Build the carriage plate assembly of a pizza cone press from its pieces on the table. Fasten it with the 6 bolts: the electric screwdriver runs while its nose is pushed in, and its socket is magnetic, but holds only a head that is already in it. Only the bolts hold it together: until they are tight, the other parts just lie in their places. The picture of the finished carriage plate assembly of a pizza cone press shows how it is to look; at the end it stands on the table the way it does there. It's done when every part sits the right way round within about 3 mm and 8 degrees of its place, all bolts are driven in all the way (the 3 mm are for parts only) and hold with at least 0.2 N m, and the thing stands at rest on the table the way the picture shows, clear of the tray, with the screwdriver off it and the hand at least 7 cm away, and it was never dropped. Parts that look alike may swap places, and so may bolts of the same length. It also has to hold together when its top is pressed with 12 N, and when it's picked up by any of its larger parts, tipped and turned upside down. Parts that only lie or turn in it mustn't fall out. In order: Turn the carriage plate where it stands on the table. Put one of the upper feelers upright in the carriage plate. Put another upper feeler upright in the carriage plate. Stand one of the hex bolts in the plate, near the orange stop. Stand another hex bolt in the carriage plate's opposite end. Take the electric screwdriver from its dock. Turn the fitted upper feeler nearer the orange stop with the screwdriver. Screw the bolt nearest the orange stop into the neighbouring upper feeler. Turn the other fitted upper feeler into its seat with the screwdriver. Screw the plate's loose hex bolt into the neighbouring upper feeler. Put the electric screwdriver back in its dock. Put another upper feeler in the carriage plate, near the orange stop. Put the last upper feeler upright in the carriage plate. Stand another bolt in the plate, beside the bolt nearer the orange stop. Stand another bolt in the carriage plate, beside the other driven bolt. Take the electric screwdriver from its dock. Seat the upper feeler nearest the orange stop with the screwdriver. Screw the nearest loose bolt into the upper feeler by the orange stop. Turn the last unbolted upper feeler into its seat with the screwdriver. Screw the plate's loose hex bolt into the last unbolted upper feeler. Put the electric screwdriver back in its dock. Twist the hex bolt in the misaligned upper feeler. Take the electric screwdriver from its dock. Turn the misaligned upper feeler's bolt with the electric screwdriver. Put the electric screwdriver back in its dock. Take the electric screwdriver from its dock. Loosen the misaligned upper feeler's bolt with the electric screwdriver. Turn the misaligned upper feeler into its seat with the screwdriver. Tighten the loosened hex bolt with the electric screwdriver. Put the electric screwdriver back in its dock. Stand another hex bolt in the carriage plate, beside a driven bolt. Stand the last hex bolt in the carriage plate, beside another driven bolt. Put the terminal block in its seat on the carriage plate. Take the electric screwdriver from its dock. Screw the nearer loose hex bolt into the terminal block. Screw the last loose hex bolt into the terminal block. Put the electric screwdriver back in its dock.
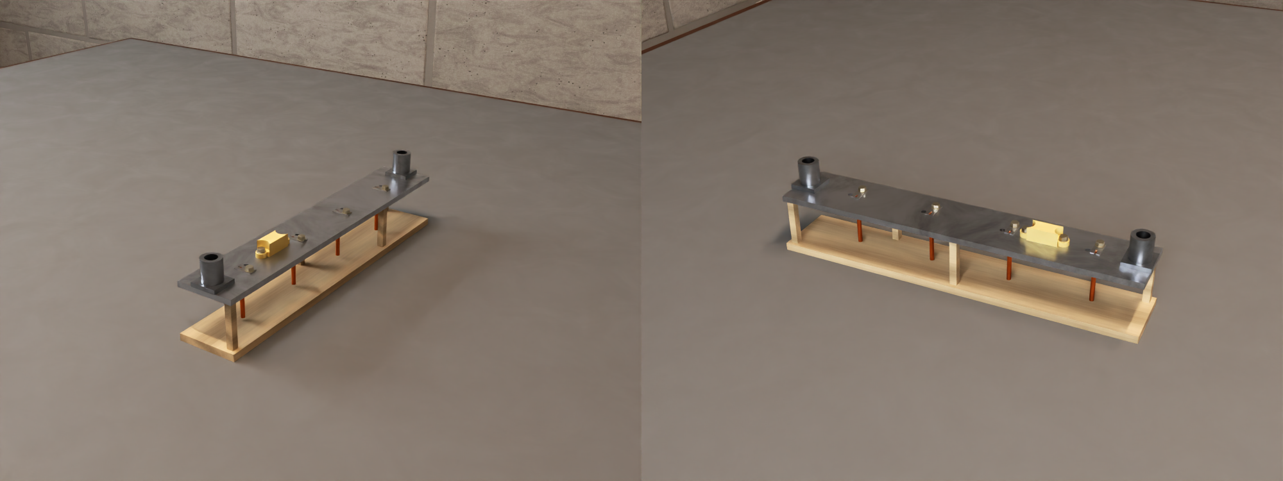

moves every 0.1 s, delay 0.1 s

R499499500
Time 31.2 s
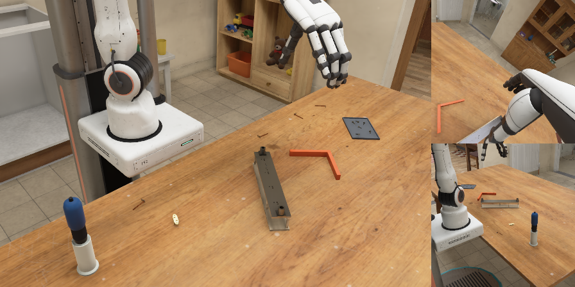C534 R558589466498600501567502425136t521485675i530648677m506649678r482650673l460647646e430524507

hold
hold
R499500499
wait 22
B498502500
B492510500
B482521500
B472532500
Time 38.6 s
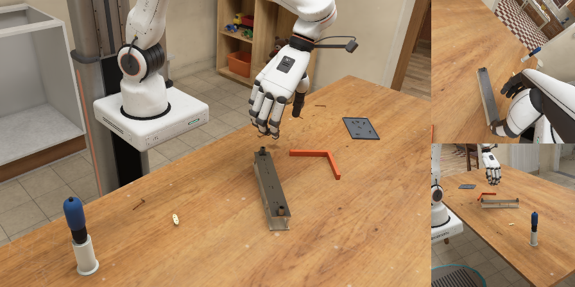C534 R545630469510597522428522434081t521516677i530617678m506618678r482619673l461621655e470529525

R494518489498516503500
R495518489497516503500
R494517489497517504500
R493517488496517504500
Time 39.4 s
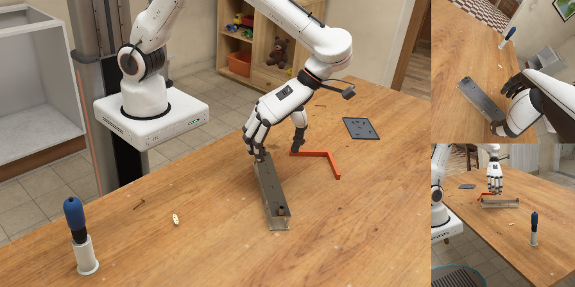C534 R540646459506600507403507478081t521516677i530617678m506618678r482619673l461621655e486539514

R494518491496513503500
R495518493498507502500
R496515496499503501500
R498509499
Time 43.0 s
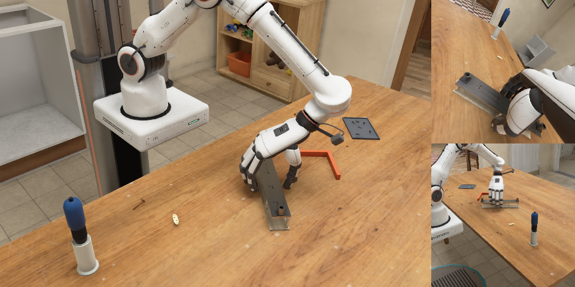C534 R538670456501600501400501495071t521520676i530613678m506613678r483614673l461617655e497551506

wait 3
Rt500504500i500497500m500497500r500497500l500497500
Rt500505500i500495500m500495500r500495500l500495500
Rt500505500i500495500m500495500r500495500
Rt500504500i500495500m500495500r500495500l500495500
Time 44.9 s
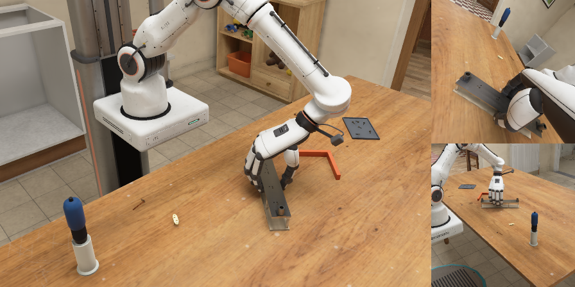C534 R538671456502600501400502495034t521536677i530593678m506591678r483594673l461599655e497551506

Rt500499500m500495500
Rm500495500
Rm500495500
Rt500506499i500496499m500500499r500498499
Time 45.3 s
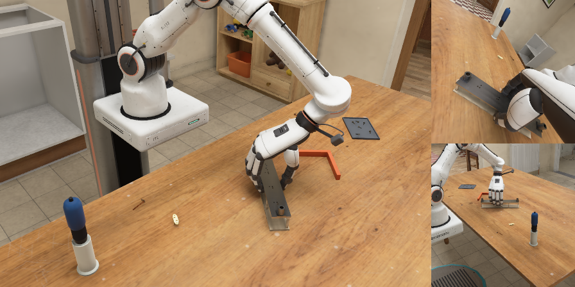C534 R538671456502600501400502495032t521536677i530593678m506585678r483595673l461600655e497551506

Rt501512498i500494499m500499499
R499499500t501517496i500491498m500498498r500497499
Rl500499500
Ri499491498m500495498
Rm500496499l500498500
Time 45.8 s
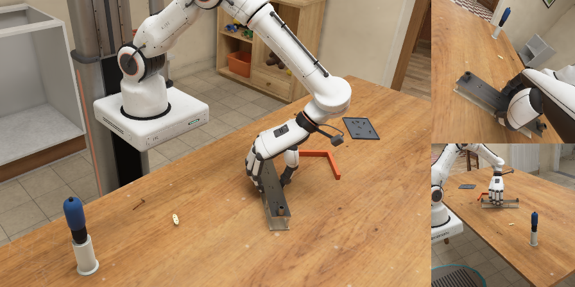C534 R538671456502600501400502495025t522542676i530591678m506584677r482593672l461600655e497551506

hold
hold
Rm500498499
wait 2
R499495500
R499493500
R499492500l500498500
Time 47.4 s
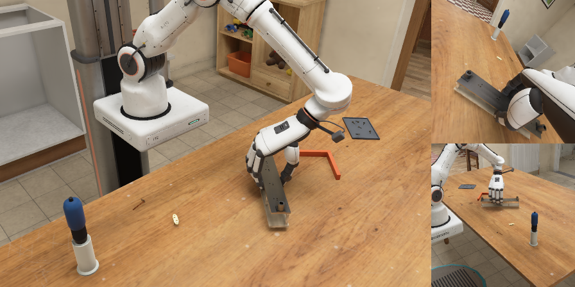C534 R538668456501600501400502495024t522541676i529590678m506583677r482593672l461598655e496550506

R498487500500502500500
R498486499500506500500
R498488498500510499500
R499493499500514499500
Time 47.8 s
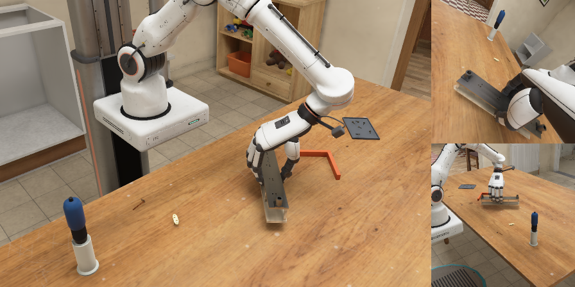C534 R538664456502600500400502499024t522541676i529590678m506583677r482593672l461598655e495549507

R499497501500517500500
R499498501501518500500t499512497
R498497501501518500500
R497498500500517500500
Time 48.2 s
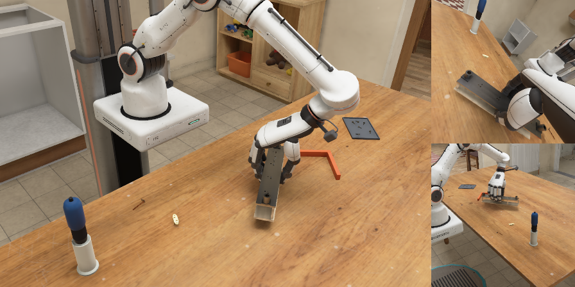C534 R538663456502600500404502527024t522541676i529590678m506583677r482593672l461598655e496552503

R498498500500517500500
R498498500501518499500
R498498501501517499500
R498497501500517500500t498512497
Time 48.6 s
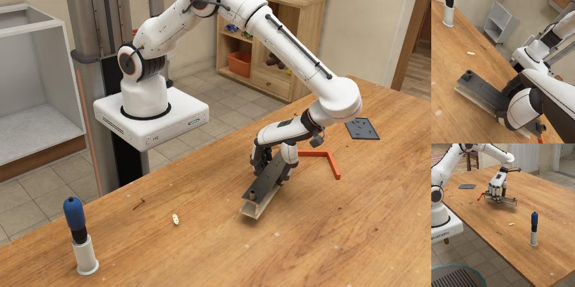C534 R538663456502600499415502552024t522541676i529590678m506583677r482593672l461598655e496554499

R498496501500517500500l500498499
R498497501500518499500m500499500
R499498502500518499500t499512497
R498498502501517499500
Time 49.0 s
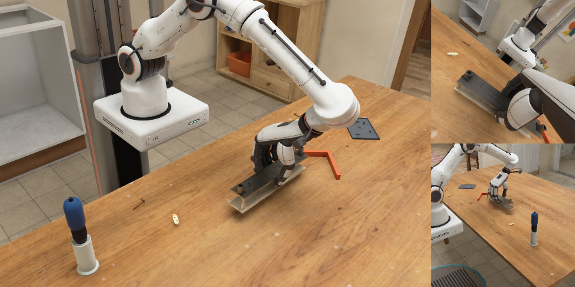C534 R538663457501600498432502573024t521541676i529590678m506583678r482593672l461598655e494555495

R498502501501514499500
R498508500500508499500
R498511501
R499508501
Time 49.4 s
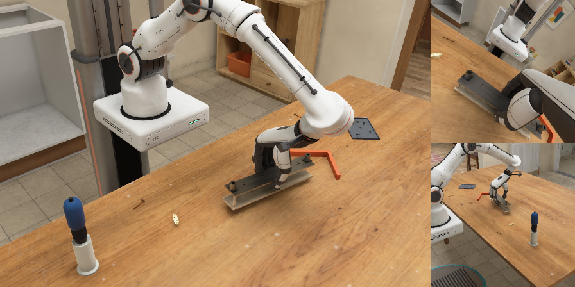C534 R538666457501600498446502584024t521541676i529590678m506583678r482593672l461598655e493556493

R499505501
R499503500
R499503500
R499501500
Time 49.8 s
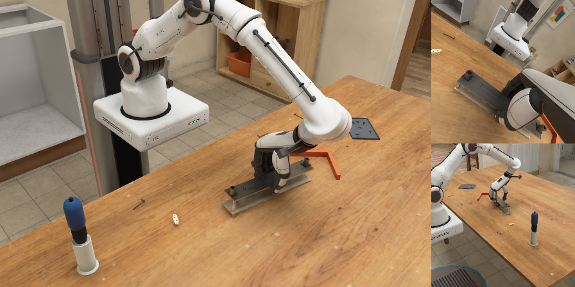C534 R538670458501600498445502584024t521541676i529590678m506583678r482593672l461598655e493557492

R499501500
hold
R499499500
hold
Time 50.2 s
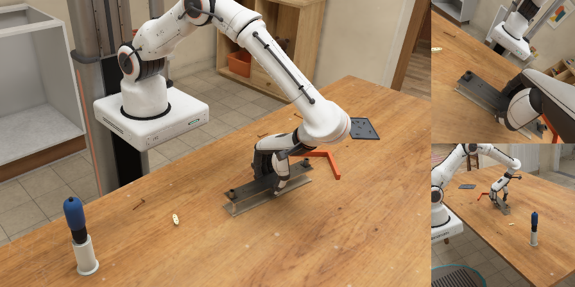C534 R538671457501600499445502584024t521542676i529590678m506583678r482592672l461598655e494558491

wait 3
R499499500i500491497
R499500500
R499500500500500501500
Ri500493498m500499499
hold
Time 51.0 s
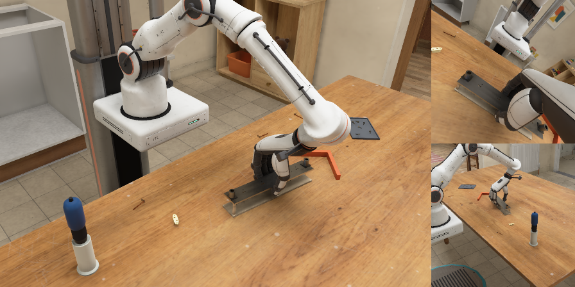C534 R538672457501600499445502584022t521542676i529589677m506583677r482592672l461598655e494558491

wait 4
R499501500t500509498l500498500
Rt500504499i500497499l500499500
Rt500499500i500501500l500501500
Rt500498500i500502500m500501500r500501500
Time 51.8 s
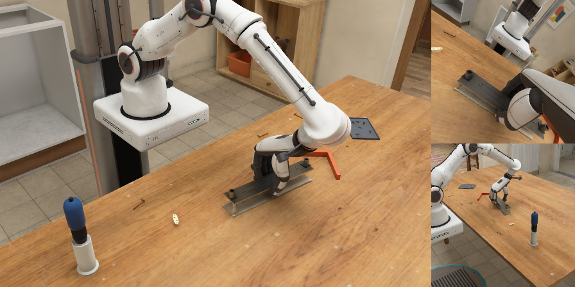C534 R538672457501600499445502584020t521544676i530588677m506582677r483592672l461599655e494558491

Rt500497500i500503500m500503500r500502500l500502500
Rt499497500i500503500m500504500r500503500l500502500
Rt499495500i500504500m500505500r500505500l500504500
Rt499488501i500510501m500515501r500510500l500509500
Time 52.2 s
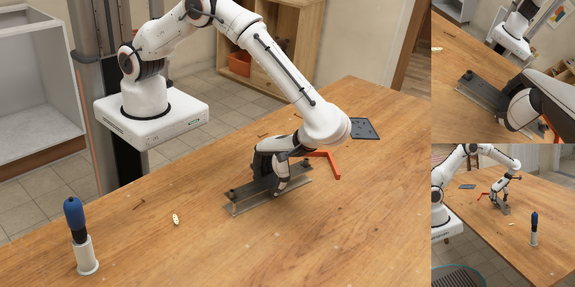C534 R538672457501600499445502584027t522540676i530592677m506585677r482594672l461601655e494558491

Rt499480501i500515501m500521501r500514501l500512500
Rt500479501i500518501m500521501r500516501l501512500
Rt501489500i500512500m500515500
Rt501498500l500505500
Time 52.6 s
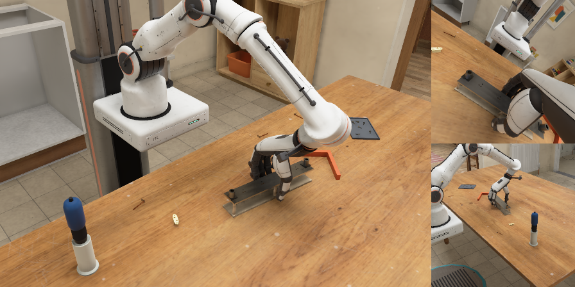C534 R538672457501600499445502584069t521519677i530610678m506608678r482611673l462615655e494558491

Ri500501500m500503500l499501500
hold
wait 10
R499497501t500499500i500501500m500501500
R499493501
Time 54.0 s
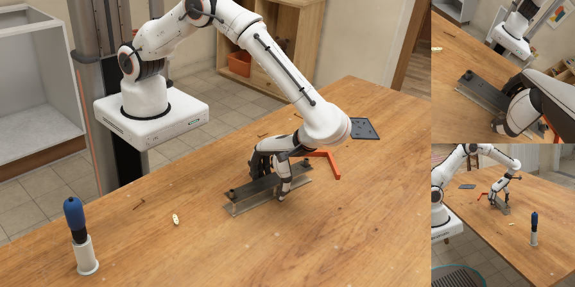C534 R538672457501600499445502584072t522520677i530613678m506613678r482614673l461617655e494558491

R499487500t500498500i500502500m500502500r500502500l500502500
R499481500
R500477500t500497500i500503500m500502500r500503500l500503500
R500476500t500498500i500502500m500502500
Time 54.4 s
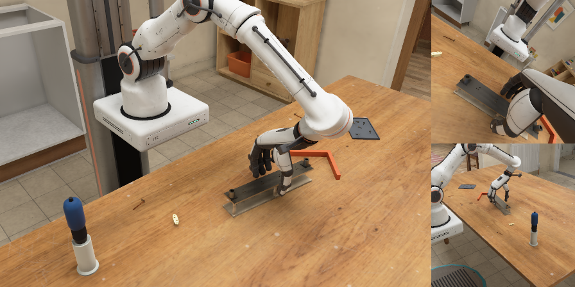C534 R538665457501600499445502584075t521518677i530615678m506615678r482615673l461619655e493556492

R500479500t500498500i500502500m500502500r500502500
R500485499
R500491499
hold
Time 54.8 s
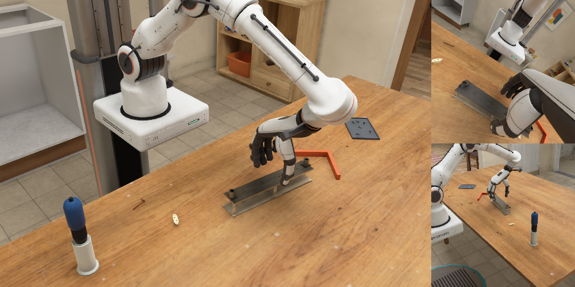C534 R539658457501600499445502584080t521516677i530617678m506617678r482618673l461620655e491553494

hold
hold
hold
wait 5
R499499500500500499500
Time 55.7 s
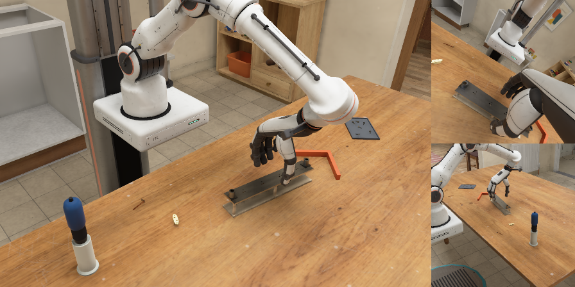C534 R539657457501600499445502584080t521516677i530617678m506617678r482618673l461620655e491553494

hold
hold
R499499501
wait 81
Rt500498500i500503500m500497499
Rt500490501i498512501m500478490r500487496l500496501
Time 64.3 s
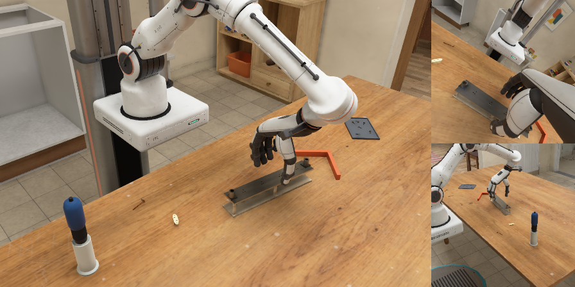C534 R539657457501600499445502584080t521516677i530617678m506617678r482618673l461620655e491553494

Rt500479501i495520501m501458468r501456476l504468496
Rt500476499i493520499m503452447r503444449l509439471
Rt500480497i494518497m503469447r503458433l508442441
Rt500488497r502484448l504472440
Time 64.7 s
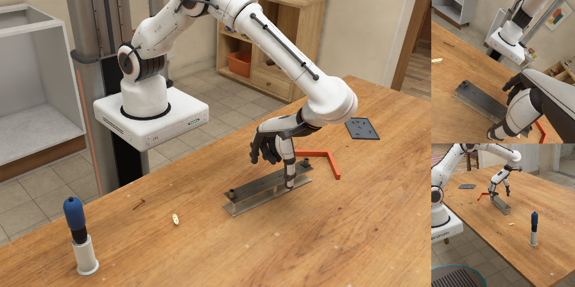C534 R539657457501600499445502584087t521500678i526634679m506582655r483585658l464598654e491553494

Rt500494499m500497486r501498474l501496465
Rm500500492l500501489
Rm500501494r500500498l501500497
Rl501500497
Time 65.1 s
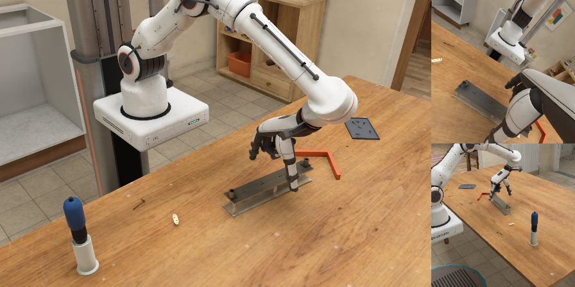C534 R539657457502600499445502584099t521484675i522648676m508561609r486557595l470555589e491553494

Rl501500497 B499503500
Rl500500498 B496509500
Rl500501498 B491518500
B487528500
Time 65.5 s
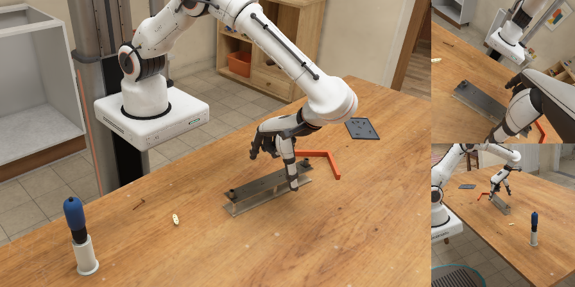C534 R539657458502600499445502584099t521484675i522648676m509562606r486557594l470554586e491553496

B483536500
B479543500
B477549500
B475554500
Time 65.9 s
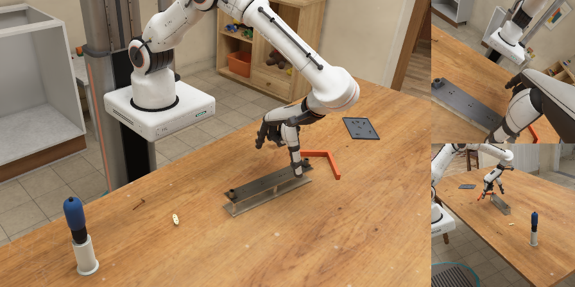C534 R545657474502600499445502584099t521484675i522648676m509562606r486557594l470555585e498553511

B473558501
B471560501
B471560500
B472560500
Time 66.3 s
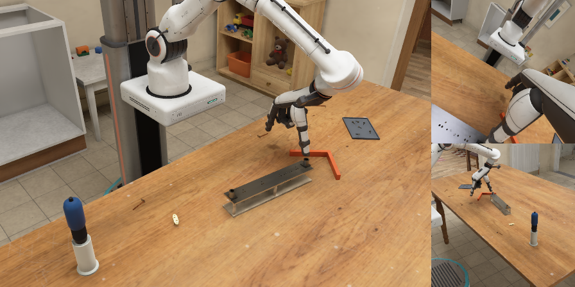C534 R556657500502600499445502584099t521484675i522648676m509562606r486557594l470555585e508553537

B473557500
B475554500
B477548501
B480542501
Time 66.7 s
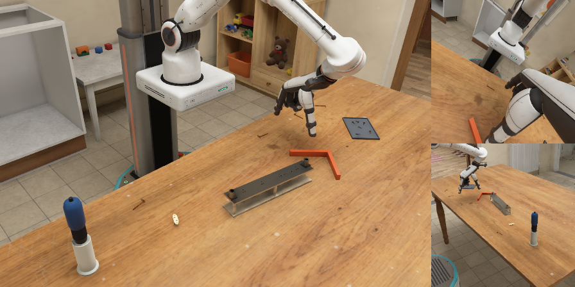C534 R566657526501600499445502584099t521484675i522648676m509562606r486557594l470555585e518553563

B484535500
B488527500
B491518500
B496508500
